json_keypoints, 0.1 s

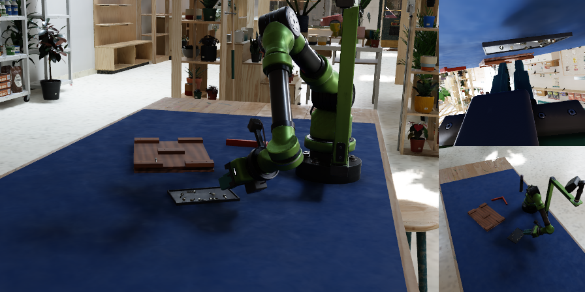R 208 305 50, 62 -60 -51, 70 72 0, 11. Camera -34 1545 434, 20 -95 -23, -98 -21 2
{"arm": {"points": [133.8, 376.8, 111.1, 197.3, 293.6, 50.4, 219.0, 316.0, 50.4]}}

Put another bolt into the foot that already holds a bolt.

{"arm": {"points": [131.4, 378.4, 101.3, 195.7, 295.3, 41.3, 217.3, 317.8, 41.3]}}
